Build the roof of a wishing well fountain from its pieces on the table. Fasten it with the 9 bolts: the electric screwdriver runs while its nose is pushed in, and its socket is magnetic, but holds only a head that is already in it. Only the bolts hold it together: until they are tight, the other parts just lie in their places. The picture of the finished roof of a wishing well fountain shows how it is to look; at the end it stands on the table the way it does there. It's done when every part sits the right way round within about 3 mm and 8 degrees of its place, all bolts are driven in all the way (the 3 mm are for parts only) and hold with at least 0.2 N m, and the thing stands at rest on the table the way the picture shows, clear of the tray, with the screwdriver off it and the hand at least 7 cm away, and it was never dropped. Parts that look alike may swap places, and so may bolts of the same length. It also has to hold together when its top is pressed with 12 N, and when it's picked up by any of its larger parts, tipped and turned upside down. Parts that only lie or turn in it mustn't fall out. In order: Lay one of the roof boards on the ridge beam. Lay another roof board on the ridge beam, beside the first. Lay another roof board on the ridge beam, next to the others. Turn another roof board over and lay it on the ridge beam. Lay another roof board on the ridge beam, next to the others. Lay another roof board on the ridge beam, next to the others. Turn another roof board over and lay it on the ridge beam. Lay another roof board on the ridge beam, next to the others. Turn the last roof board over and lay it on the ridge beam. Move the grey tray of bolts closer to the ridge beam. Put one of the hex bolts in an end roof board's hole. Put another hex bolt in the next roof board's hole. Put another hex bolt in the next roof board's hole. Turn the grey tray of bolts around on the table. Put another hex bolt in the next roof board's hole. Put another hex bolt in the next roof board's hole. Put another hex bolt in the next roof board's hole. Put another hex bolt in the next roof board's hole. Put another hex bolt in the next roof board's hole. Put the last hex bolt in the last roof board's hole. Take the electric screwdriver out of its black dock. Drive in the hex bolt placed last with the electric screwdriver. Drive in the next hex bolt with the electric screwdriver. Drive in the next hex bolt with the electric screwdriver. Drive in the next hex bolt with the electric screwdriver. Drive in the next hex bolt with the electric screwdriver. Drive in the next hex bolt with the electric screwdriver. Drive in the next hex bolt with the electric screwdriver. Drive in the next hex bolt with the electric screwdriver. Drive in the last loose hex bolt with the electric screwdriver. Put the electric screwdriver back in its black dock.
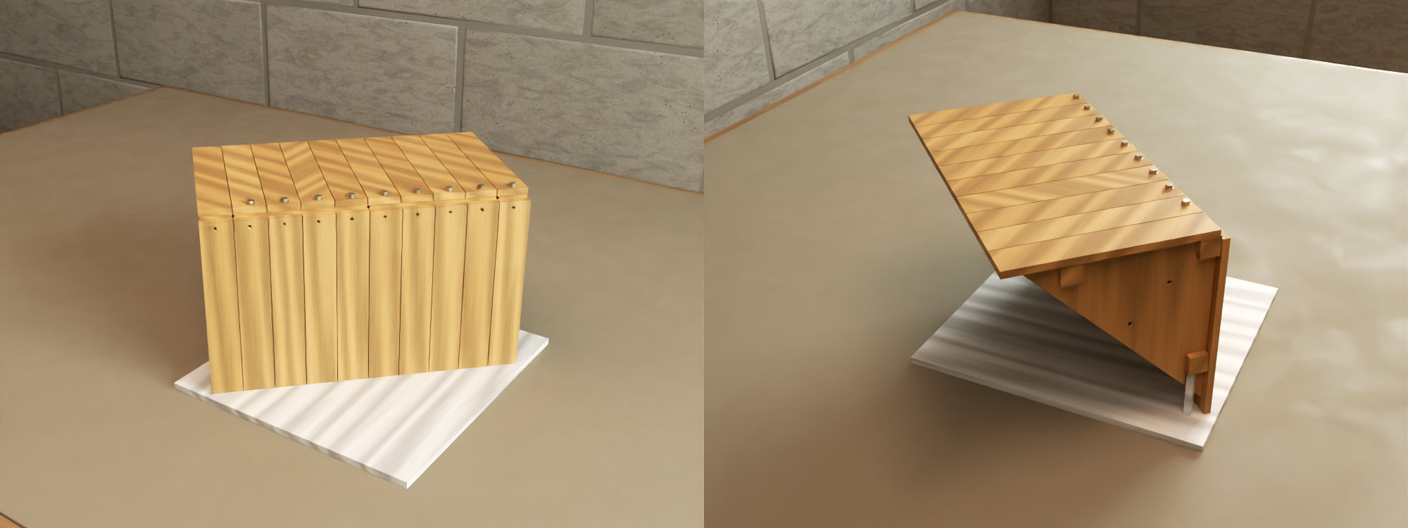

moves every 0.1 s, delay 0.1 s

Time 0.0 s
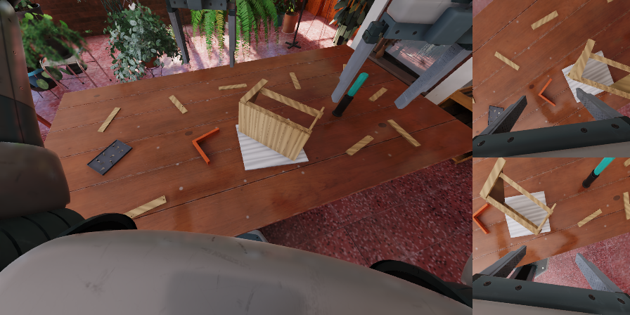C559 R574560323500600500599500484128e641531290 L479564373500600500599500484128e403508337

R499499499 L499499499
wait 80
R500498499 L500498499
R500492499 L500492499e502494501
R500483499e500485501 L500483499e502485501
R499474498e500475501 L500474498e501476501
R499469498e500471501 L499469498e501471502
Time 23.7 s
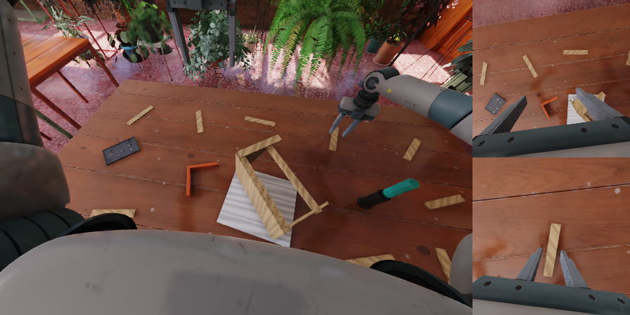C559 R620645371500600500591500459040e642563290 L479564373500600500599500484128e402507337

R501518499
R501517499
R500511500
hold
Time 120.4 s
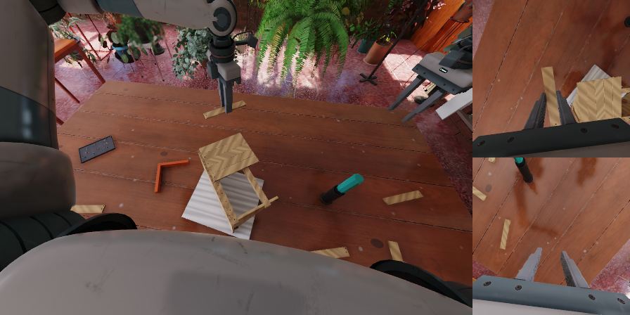C559 R645600355499600499473501596050e654538270 L491600365501600500544500410026e410514343

R513499504501505499500
hold
hold
R499498499500500499500
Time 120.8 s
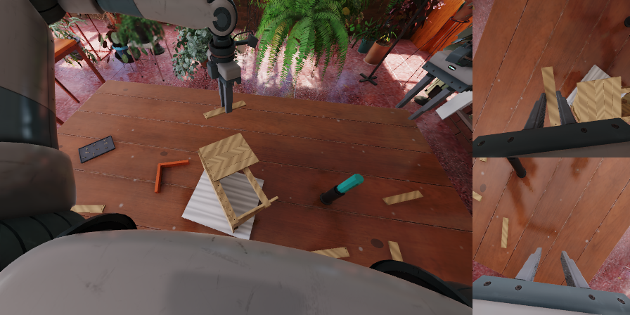C559 R652600357499600500481500598050e654538271 L491600364500600500544500410026e410514343

hold
hold
B497499500
B489496500
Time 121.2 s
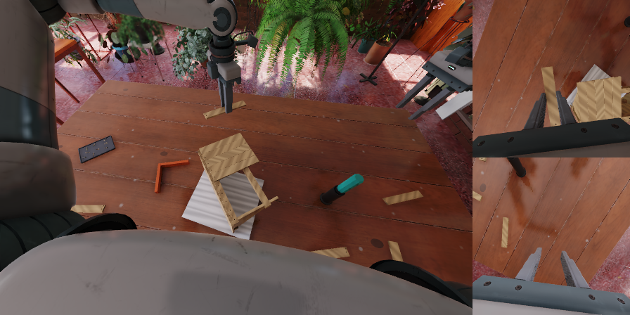C559 R652600357500600500481500598050e654538271 L491600364500600500544500410026e410514342

B477491500
B465486500
R500497495 B454483500
B447480500
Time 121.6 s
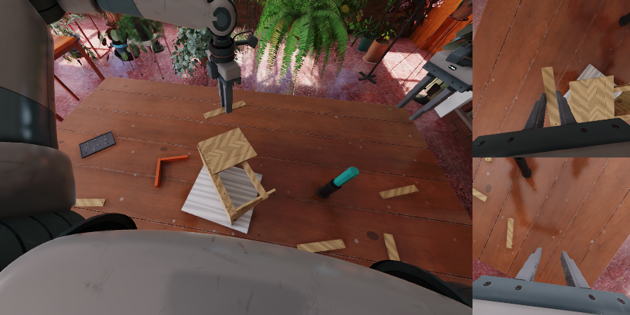C559 R652600356500600499481501598050e654538269 L491600363501600499544499410026e410514341

B443478500
B442478500
B443479500
B448480499
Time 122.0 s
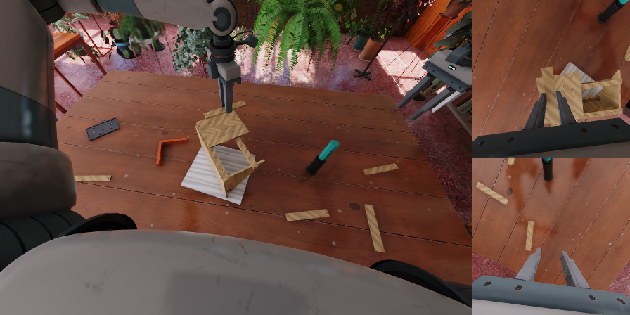C559 R652600357500600500481500598050e654538272 L491600364500600500544500410026e410514343

B454482499
B463486500
B474490500
B486495500
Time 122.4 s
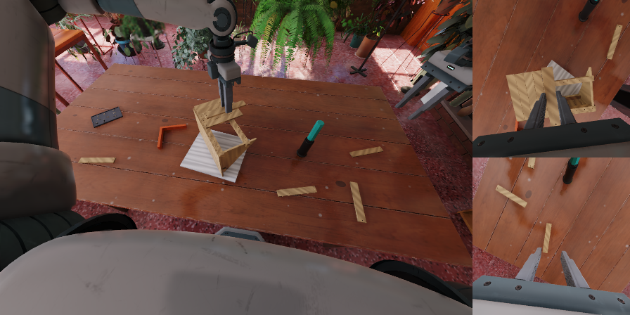C559 R651600358500600500481500598050e653538273 L490600365500600500544500410026e409515344

hold
hold
hold
hold
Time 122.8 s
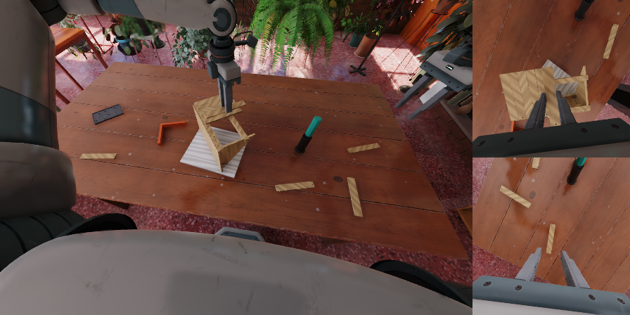C559 R651600357500600499481501598050e654538272 L491601365501600499544499410026e410514342

hold
hold
hold
hold
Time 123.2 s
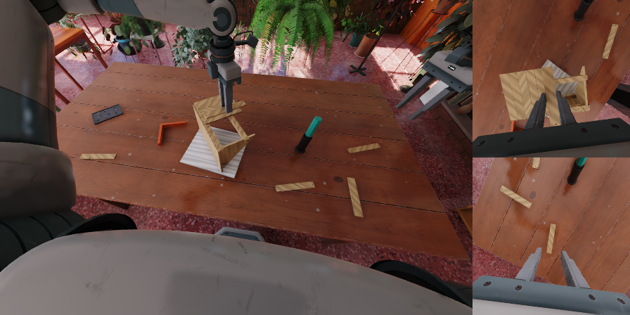C559 R652600357500600500481500598050e654538272 L491600365500600500544500410026e410514343

hold
hold
hold
hold
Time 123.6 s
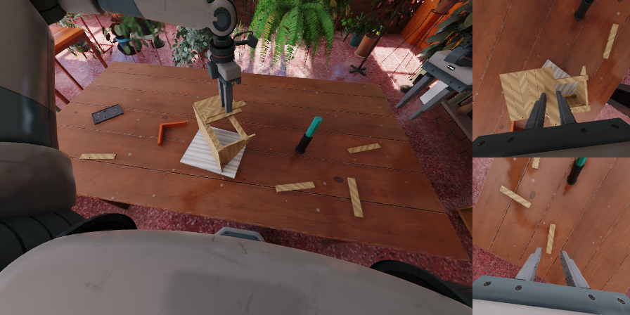C559 R652600357500600500481500598050e654538271 L491600364500600500544500410026e410514343

hold
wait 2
R499500499 L499500499
R499509499 L499506498
R499521498 L500513498
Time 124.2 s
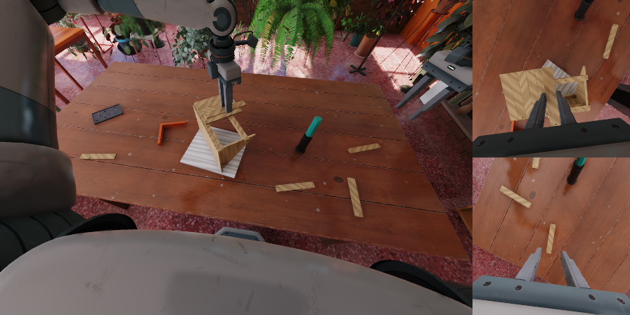C559 R652600357500600500481500598050e654538272 L491600365501600500544500410026e410515343

R499538498 L500520498
R499550499 L501522498
R499560498 L500520498
R499564498 L500515498
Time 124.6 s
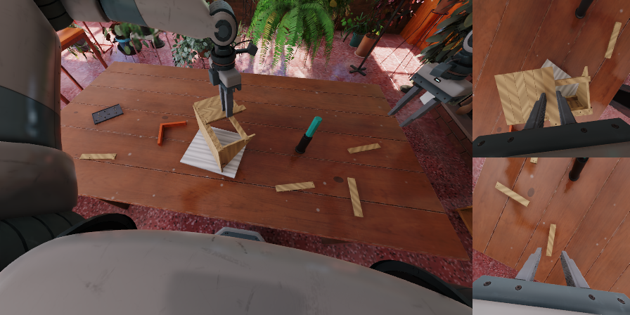C559 R652614357500600499481501598050e654545272 L491607364500600500544500410026e411519344

R499563498 L499509498
R500560498 L499504499
R500552499e495520508
R499544499
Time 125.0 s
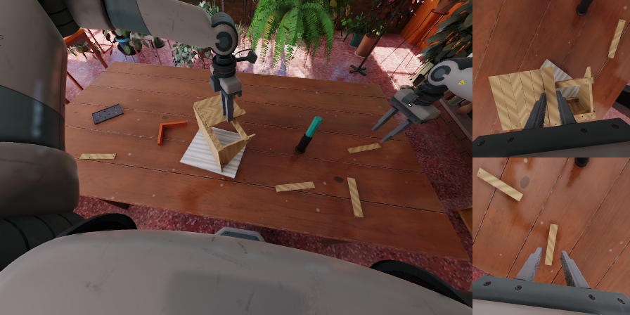C559 R652633356500600499481501598050e654552272 L491610364500600500544500410026e411520345

R499533499
R499525498
R499514499
hold
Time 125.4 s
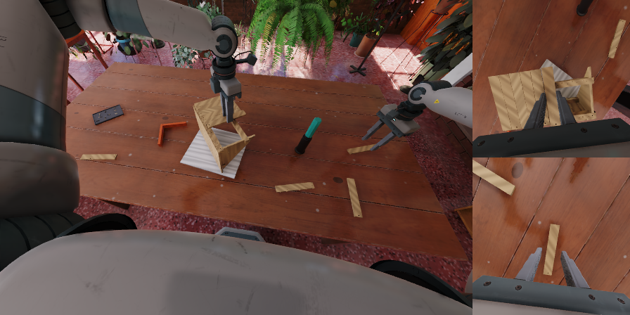C559 R652649356500600499481501598050e653558274 L491612364501600500544500410026e411521345

hold
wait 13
L498500499
L497502499
L497503499
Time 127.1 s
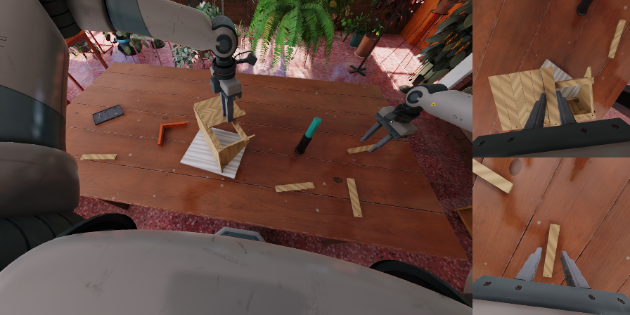C559 R652650356500600500481500598050e652558274 L491612364500600500544500410026e411521345

L498504500
L498503500501499500500
L499502500
L499501500
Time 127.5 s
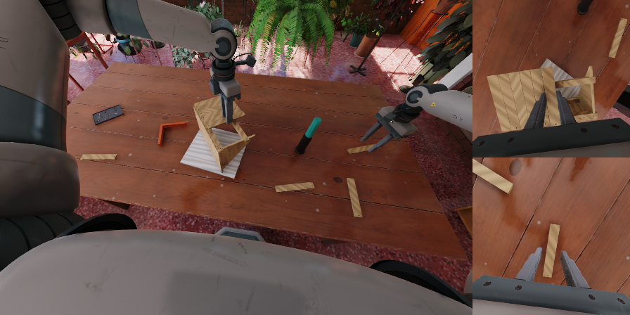C559 R652650356500600500481500598050e653558274 L491613364500600500545500411026e411522345

L499501500
hold
hold
hold
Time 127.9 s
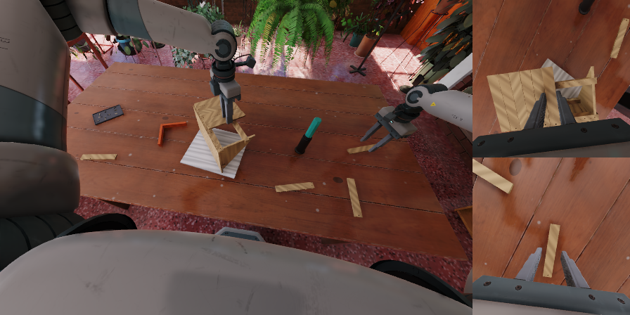C559 R652650356500600500481500598050e652558274 L491614364500600500545500411026e411522345

hold
hold
L498499499
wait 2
L499499499500500500515
L499499499500500500504
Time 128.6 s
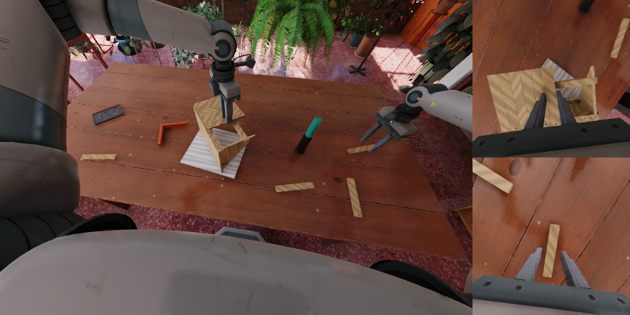C559 R652650356500600500481500598050e653558274 L490614364500600500545500411041e410522345

hold
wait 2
L499498499
L499496499
L499495499500500500505
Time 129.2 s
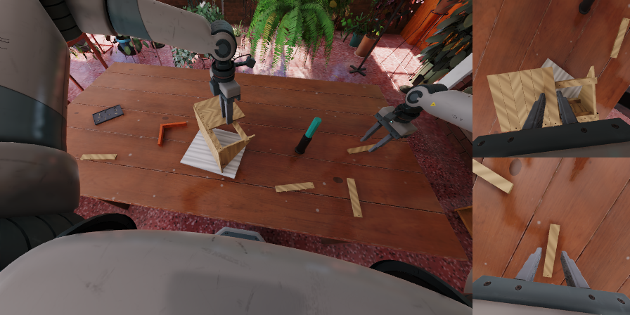C559 R652650356500600500481500598050e652558274 L490613364500600500545500411030e410522345

L499494499500500500514
L499495499
L499496499
hold
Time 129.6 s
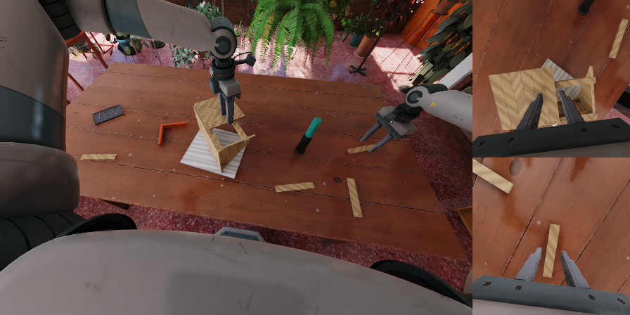C559 R652650356500600500481500598050e652558274 L491612364500600500545500411044e410521345

hold
hold
hold
L499499499
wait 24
R500501499500500500490
R500508499
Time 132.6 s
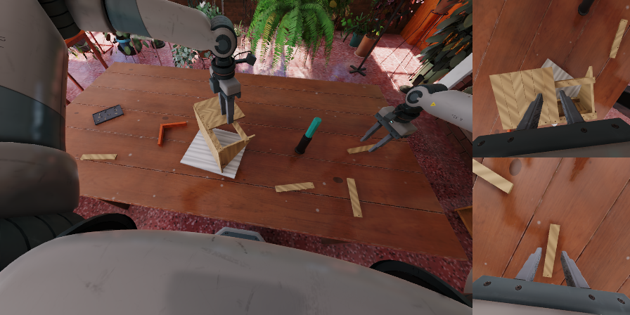C559 R652650356500600500481500598045e652558274 L491612364500600500545500411044e410521345

R500515499
R500517499
R499514500
R499508499
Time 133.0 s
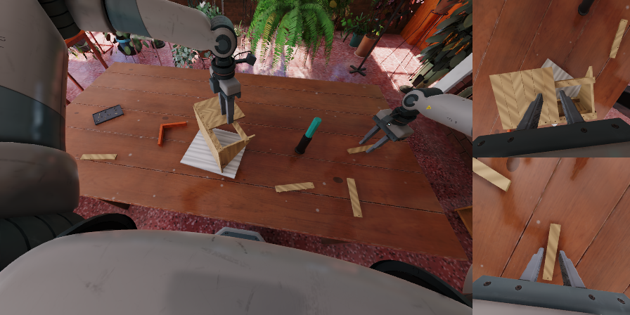C559 R652655356500600499481501598040e652561275 L491612364500600500545500411044e410521345

R499503499
hold
hold
hold
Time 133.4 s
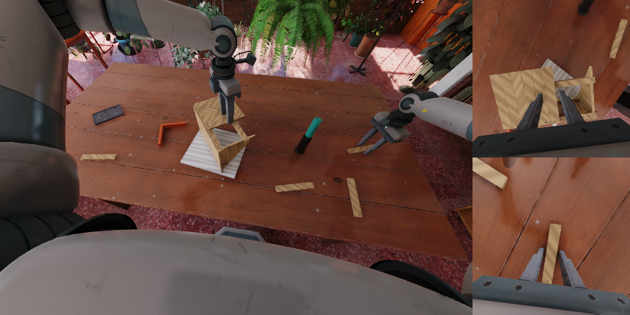C559 R652657356500600499481500598040e651562275 L491612364500600500545500411044e410521345

hold
R499498499500500499460
hold
hold
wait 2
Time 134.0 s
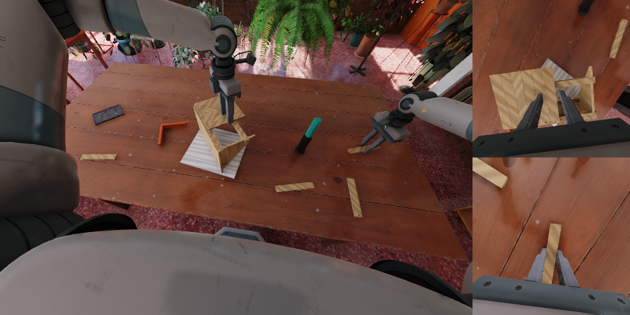C559 R652657356500600499481501598026e652561275 L491612364500600500545500411044e410521345

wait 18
R499491499 L495493498
R498480499 L488485497
R493464499501498500500 L474479495500498499500
R486452499500495500500 L459477492500495499500e462489483
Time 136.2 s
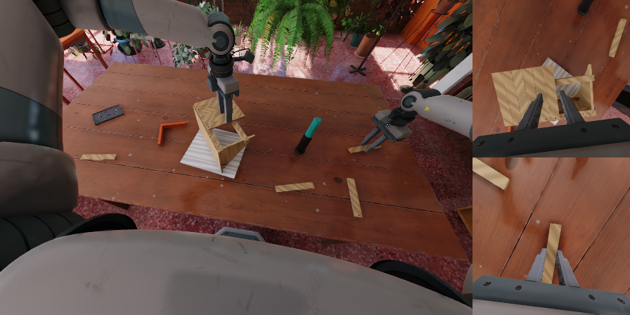C559 R652653356501600500481501598026e652560275 L488609364500600500545500411044e409520344

R478445500500489500500 L446479489500492500500
R471442500500482500500 L438482488500490500500
R465445500500476500500 L435486487499488500500
R460447499499473501500 L434488488499487500500e444502465
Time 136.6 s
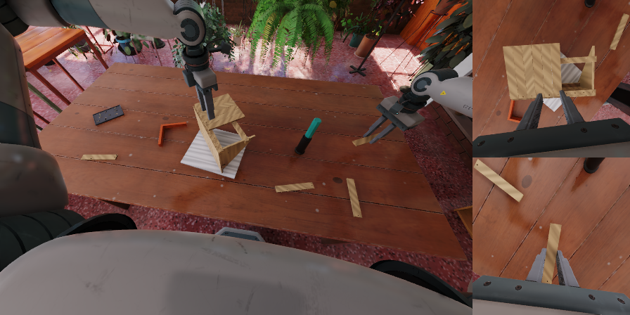C559 R643633357501600501463500593026e654552272 L468602361501600501555500416044e388517334

R455451498499470501500 L434490487499486501500
R451453498499467500500 L434492487500485501500
R449456498500465500500e492481514 L433493487500484501500
R447459498500463500500 L433494487500484500500
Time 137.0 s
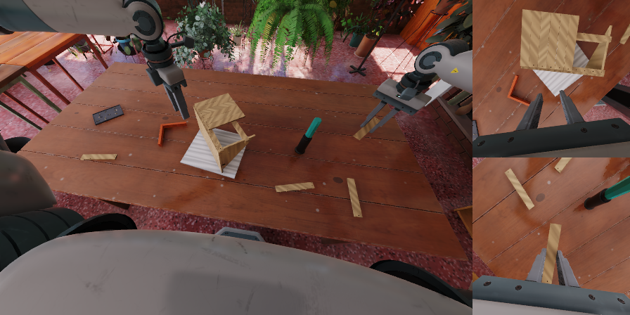C559 R627617357501600500431500572026e653546275 L445599357501600501569500427044e368519320

R444463498499462500500 L434494487499485500500e455514455
R442467498499460500500 L434495487499485500500
R441470499499459500500 L436495487499487501500
R441473499500458501500 L438496487499488501500
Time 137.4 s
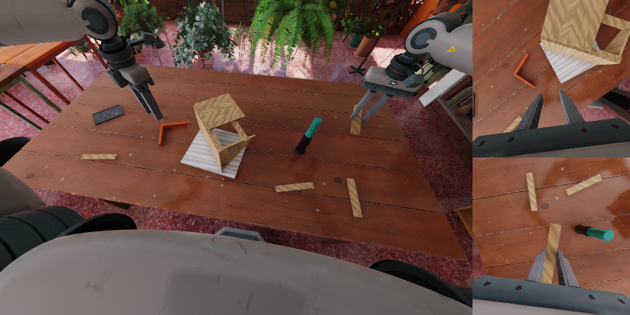C559 R608605357501600500406501533026e649540282 L423597353502600500580499441044e352526304

R441476498500458501500 L445497488500490501500
R441479498500458501500e478488528 L453498490500492501500
R441482498500458500500 L463498493500495501500
R441486499499458500500 L472498494500497501500
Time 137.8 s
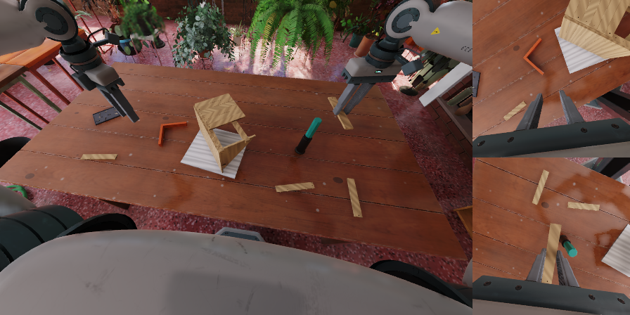C559 R588598357501600501401501483026e642536291 L406597351502600500586499449044e344533291

R439489499499458500500 L482498496500498501500
R438491500500458501500
R437494499500457501500 L497498499
R437497498500457501500e462497533
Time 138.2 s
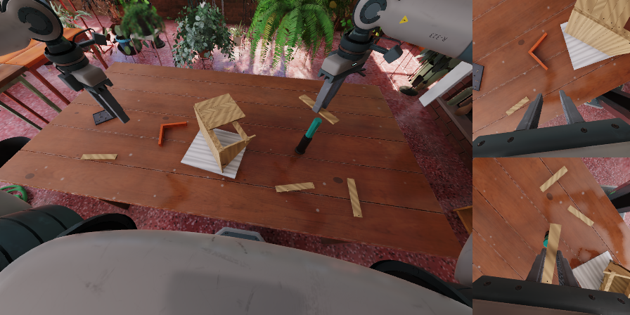C559 R569595357501600500418501443026e634534300 L401597350501600500587499450044e342535288

R436500498500458501500
R435501498500459501500
R434502498500459501500
R434503498500460501500
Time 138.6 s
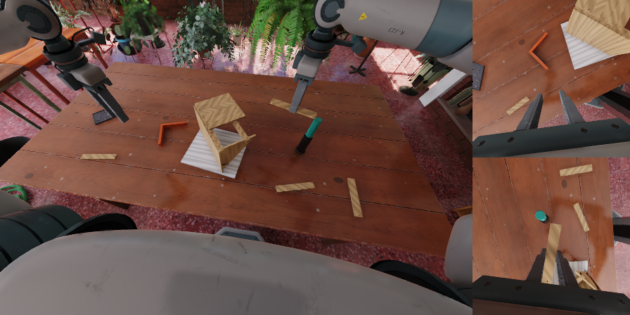C559 R544594358500600500462500408026e617533314 L401596350501600500587499451044e342535288

R435505498500462501500
R434505498501464501500
R434507498501466501500
R435509498501468500500e443504522
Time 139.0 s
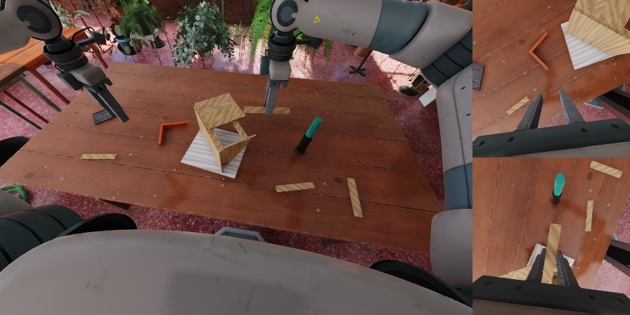C559 R522597358500600500505500400026e600535324 L401596350501600500587500451044e342535288

R438513498500471500500 Le501495502
R443517498500475500500
R452521498501480501500
R462525498501484501500
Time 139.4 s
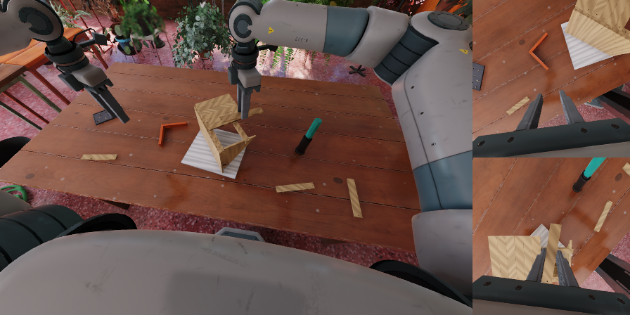C559 R503602358501600499534499406026e585537329 L401597350501600500587500450044e343535288

R475524498501490501500
R485521498
R493515499500498501500
hold
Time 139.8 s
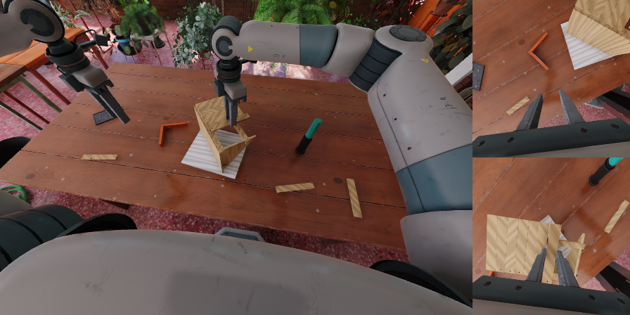C559 R495611358500600500544500410026e576542331 L402597350501600500587499451044e343535288

hold
hold
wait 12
R501501498501500500500
R502502498
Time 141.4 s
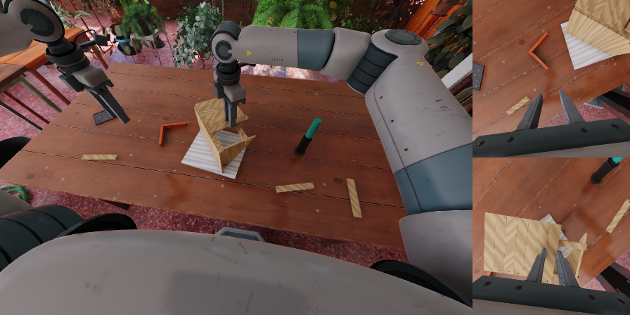C559 R494612358500600500545500411026e576544332 L401597350501600500587499451044e343535288

R502504499
R502504499
R501503499
R500502499
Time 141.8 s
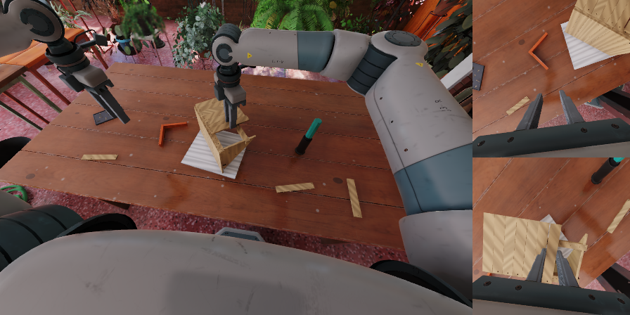C559 R495614358500600501545501411026e576545332 L401597350501600500587499451044e343535288

R500502500
hold
R500501500
hold
